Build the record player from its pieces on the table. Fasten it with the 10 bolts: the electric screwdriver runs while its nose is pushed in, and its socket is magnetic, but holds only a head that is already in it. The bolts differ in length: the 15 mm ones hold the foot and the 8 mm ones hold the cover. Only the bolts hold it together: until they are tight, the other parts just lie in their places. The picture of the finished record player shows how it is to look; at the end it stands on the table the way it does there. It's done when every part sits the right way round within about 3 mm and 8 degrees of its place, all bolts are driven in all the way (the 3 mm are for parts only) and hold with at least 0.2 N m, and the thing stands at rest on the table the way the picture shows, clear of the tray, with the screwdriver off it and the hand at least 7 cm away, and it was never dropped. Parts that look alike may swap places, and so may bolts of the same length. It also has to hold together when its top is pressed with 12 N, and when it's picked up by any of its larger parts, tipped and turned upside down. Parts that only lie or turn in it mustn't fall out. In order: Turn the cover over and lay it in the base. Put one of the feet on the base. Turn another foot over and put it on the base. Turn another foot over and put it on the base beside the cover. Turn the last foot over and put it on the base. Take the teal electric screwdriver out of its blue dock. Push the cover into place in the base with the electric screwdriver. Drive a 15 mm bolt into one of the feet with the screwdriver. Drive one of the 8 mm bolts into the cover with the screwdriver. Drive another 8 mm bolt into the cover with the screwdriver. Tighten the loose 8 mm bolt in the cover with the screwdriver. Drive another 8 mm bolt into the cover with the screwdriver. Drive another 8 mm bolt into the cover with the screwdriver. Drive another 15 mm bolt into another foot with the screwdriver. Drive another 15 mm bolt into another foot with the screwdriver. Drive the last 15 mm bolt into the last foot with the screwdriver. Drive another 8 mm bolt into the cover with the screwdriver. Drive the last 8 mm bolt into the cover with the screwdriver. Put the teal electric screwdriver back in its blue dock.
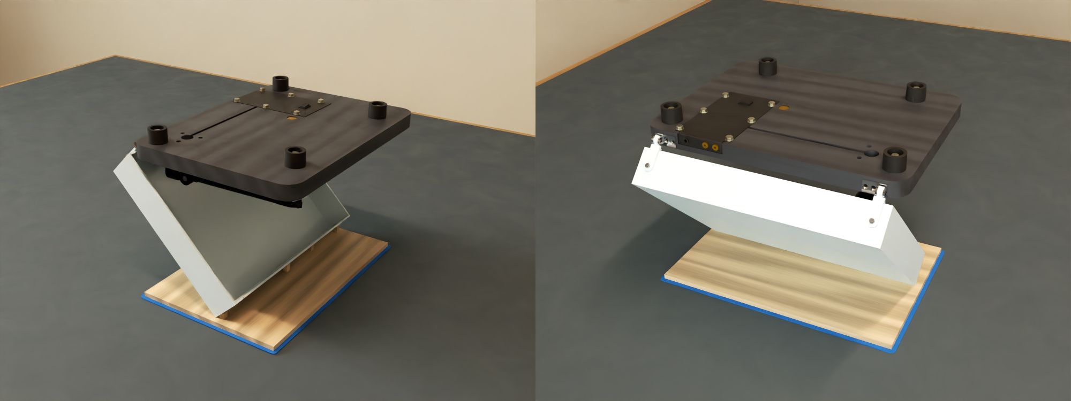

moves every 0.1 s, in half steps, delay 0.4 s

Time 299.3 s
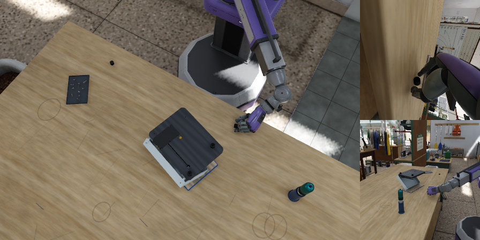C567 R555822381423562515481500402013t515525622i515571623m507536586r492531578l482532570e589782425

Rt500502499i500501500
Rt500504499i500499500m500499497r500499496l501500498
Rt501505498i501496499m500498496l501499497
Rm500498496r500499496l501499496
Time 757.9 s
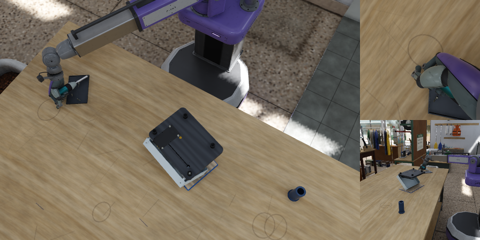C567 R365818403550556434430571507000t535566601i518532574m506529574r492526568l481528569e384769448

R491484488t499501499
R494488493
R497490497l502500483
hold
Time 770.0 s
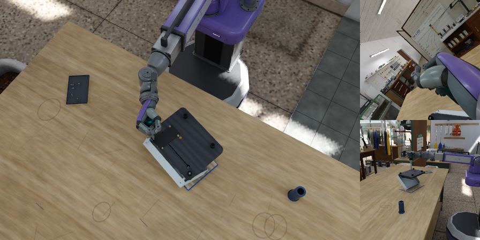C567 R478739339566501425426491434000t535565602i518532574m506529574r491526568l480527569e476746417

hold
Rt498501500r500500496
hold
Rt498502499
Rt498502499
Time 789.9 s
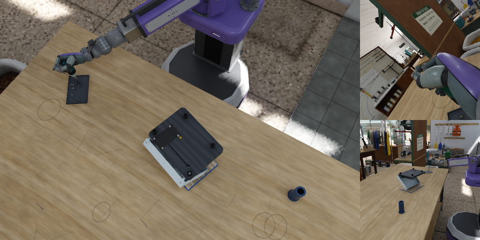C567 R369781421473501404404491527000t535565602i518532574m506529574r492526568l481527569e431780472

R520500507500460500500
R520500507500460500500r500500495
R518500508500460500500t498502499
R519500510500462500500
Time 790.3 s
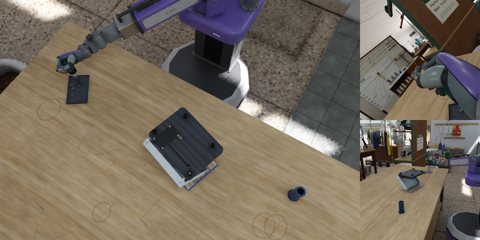C567 R374781420497501400400491503000t535565602i518532574m506529574r492526568l481527569e426780478

R519500510500462500500
R519500510500462500500r500500496
R517500510500460500500
R517500510500460500500
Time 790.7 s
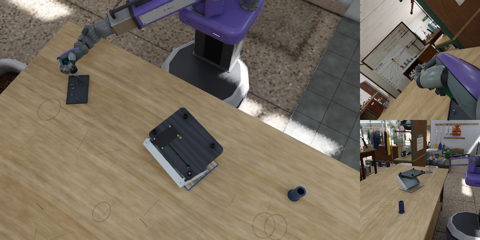C567 R378781422523501403403491477000t535565602i518532574m506529574r492526568l481527569e418781484

R518500512500460500500t497502499
R518500512500462500500
R516500514498462500500
R516498514498462500500
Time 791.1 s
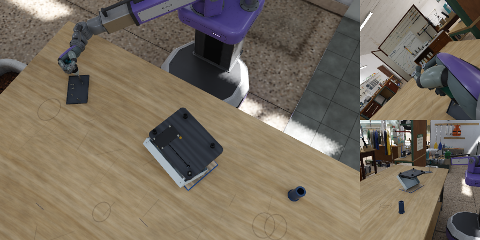C567 R383781424547501412412491453000t535565602i518532574m506529574r492526568l481527569e409781487

R516498514498460500500t498502499
R515498517500460500500
R513498519500460500500
R513498519498462500500
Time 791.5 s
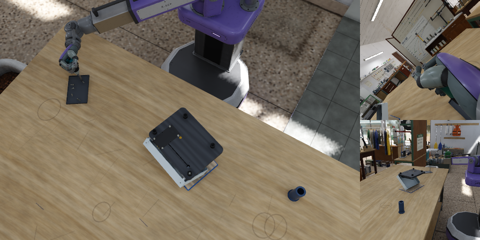C567 R388781426568502427427491432000t534565602i518532574m506529574r492526568l481527569e399781488

R513498519498462500500
R512498515500468500500
R507500513500474500500
R504498507
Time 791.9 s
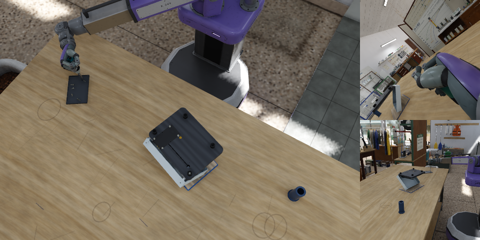C567 R391781430585502447447492415000t534565602i518532574m506529574r492526568l481527569e388781486

R503496503t499502499
R502492501500498498500
R502488500
R500488500
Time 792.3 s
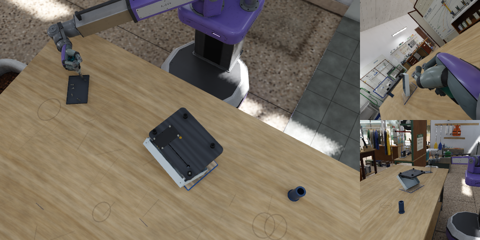C567 R394781434594502465465491407000t534565602i518532574m506529574r492526568l481527569e381781484

R500490500499502502500r499500496
R500492498499508502500
R499490494500514502500
R496492493500524502500r500500496
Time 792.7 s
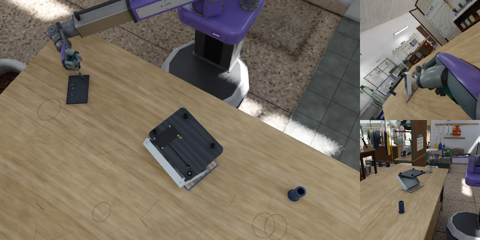C567 R394780434594501466467492406000t535565602i518532574m506529574r492526568l481527569e380781483

R494494491500532500500
R493496489500538500500
R493498487500538502500
R493498489500540502500
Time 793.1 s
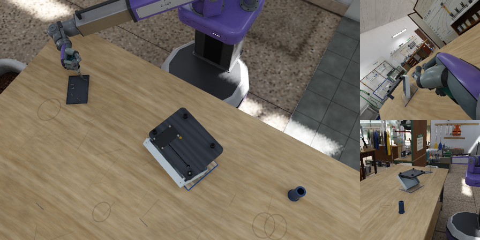C567 R393779433592501460461491408000t535565602i518532574m506529574r491526568l480527569e381780484

R493496489500540500500
R491496490502540500500t498502498
R489498490502540500500
R488498493500540502500
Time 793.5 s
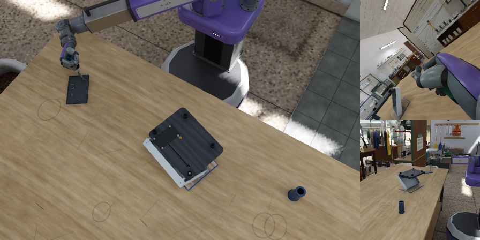C567 R390779430579501439440491421000t535565602i518532574m506529574r491526568l480527569e390779488

R488498495500540502500
R488496495500540500500t498501500
R489496497502540500500
R489498497502540500500r501500496
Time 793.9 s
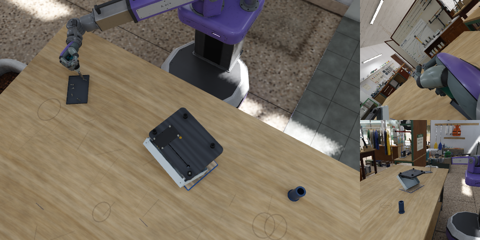C567 R387779427560501420420491440000t534566601i518532574m506529574r491526568l480527569e402779490

R486498495500540500500
R484498496500540500500t498501500
R485498498502540500500
R485496500502540500500r500500496
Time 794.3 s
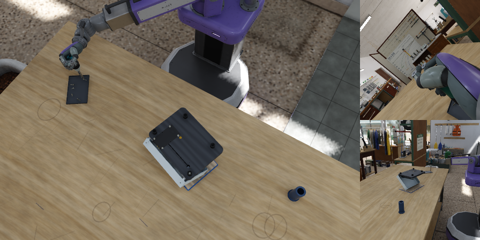C567 R384778426537501407408491463000t534566601i518532574m506529574r491526568l480527569e413779489

R486496502500540500500
R486498502500540500500
R486498502502540500500
R488498503502538500500r499500496
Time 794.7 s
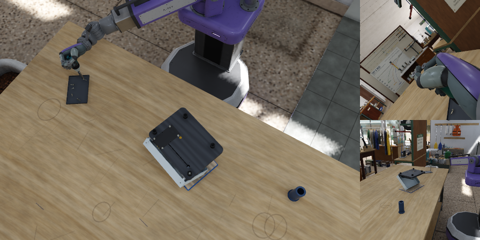C567 R379778425511501401401491489000t534565602i518532574m506529574r492526568l480527569e423778486

R489498505502536500500t499501500
R491500504500530500500
R496498501500520500500
R498498500501512498500
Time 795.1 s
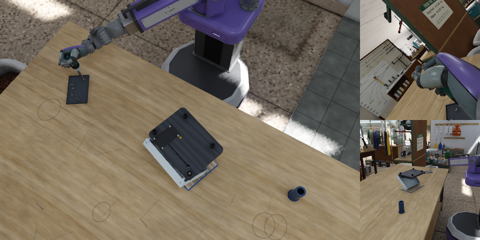C567 R375778426485501401402491515000t534565602i518532574m506529574r492526568l480527569e431778481

Rt499502499
Rr500500497
hold
hold
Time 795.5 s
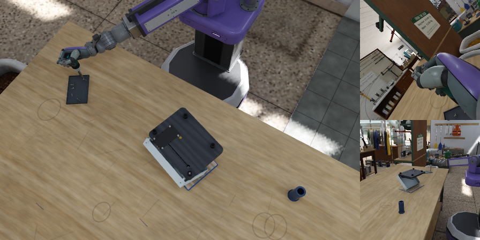C567 R373778427468501405406491532000t535565602i518532574m506529574r491526568l480527569e437778476

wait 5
Rt499502499
hold
Rt499501499
Rt499500500r501500496
hold
hold
hold
Rr500500497
hold
Rt499501499
Rr499501496
Rt498502499
hold
hold
Rt499501500
hold
Rr500500496
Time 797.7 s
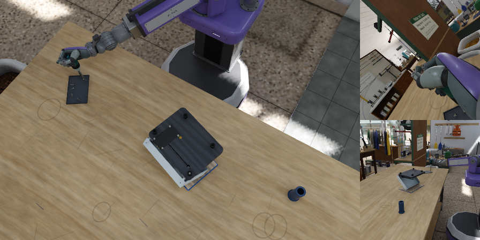C567 R373778427466501406406491533000t535564602i518532574m506529574r492526568l480527569e437777476

Rt499500500
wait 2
R502500500
R502506501500500502500t499501499
R500510502t499502499
R500512502
R500510500
R502506500t499501500
R502502500500498500500
R504500499500492500500
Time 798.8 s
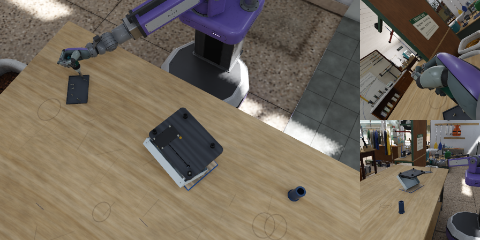C567 R373779427466500406406490533000t535565602i518532574m506529574r492526568l480527569e437779476

R506500499500484500500
R510500498500474500500r500499497
R514498497500466500500
R515500496502464500500
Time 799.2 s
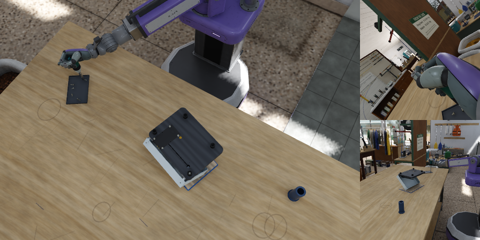C567 R373781427467500406406490533000t535565602i518532574m506529574r492526568l481527569e437780476

R516500498502464500500
R516500500500462500500r500500496
R515500502500462500500t498502499
R515500502500462500500
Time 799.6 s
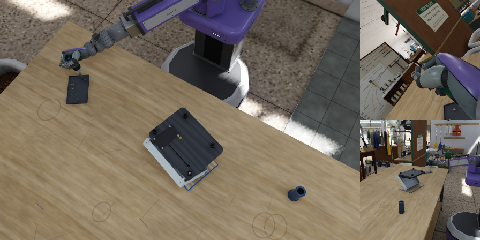C567 R375781426485500401402490515000t535565602i518532574m506529574r492526568l481527569e433780480

R515500502500462500500
R517500502500462500500t498502499
R516500504500464500500
R516500504500462500500r500501496
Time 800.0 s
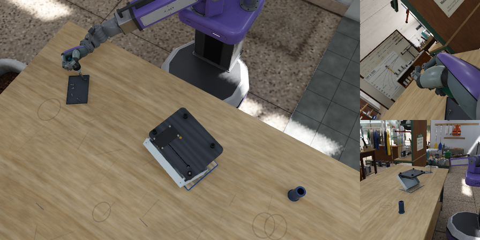C567 R380781425510501400401490490000t535565602i518532574m506529574r492526568l481527569e426781485

R516500506498462500500
R514498507498462500500
R514498507498462500500t498502499
R512498507500462500500
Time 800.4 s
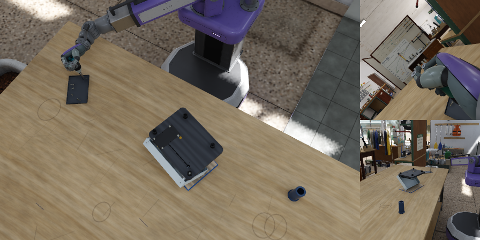C567 R384781426534501406406491466000t535565602i518532574m506529574r492526568l481527569e417781489

R513498509500464500500
R511500512498462500500r499500497
R511500510498464500500
R508498506498472500500t497502498
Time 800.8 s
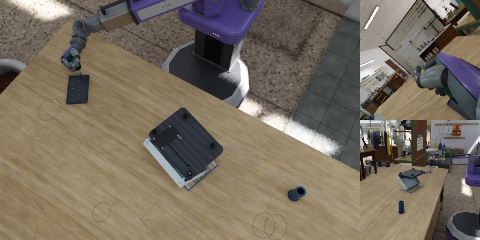C567 R388781427557501418418491444000t535565602i518532574m506529574r492526568l481527569e407781490

R505498505498480500500
R506500507
R506500507
R508498508t498502500
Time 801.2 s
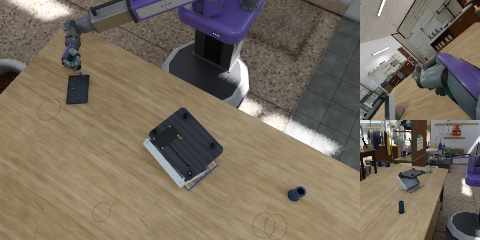C567 R391781430575501433434491426000t535565602i518532574m506529574r491526568l481527569e397781489

R510498508
R508498508
R506496509
R506496507r500500496
